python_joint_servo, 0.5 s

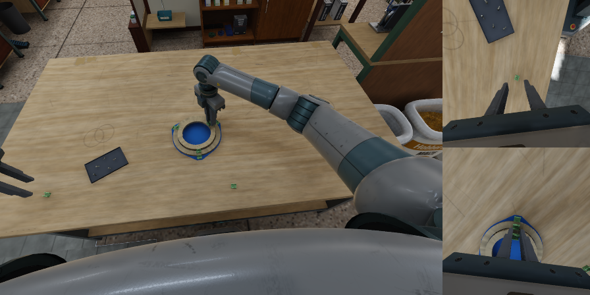R joints 57 11 -67 78 -125 97 -66, 640 -21 47, 1 -1 -100, -83 -55 0, 19. L joints 44 91 -70 106 -98 65 -57, 398 614 90, 0 1 -100, -96 -27 0, 44. Torso joints 752. Camera 122 -4 700, 50 -6 -86, -11 -99 0
right.servo_j([1.000, 0.196, -1.173, 1.364, -2.186, 1.686, -1.143])
right.gripper.move(0.019)
left.servo_j([0.771, 1.583, -1.221, 1.853, -1.702, 1.133, -0.998])
left.gripper.move(0.044)
torso.move(0.752)

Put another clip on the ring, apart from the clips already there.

right.servo_j([0.999, 0.189, -1.177, 1.344, -2.192, 1.671, -1.151])
right.gripper.move(0.010)
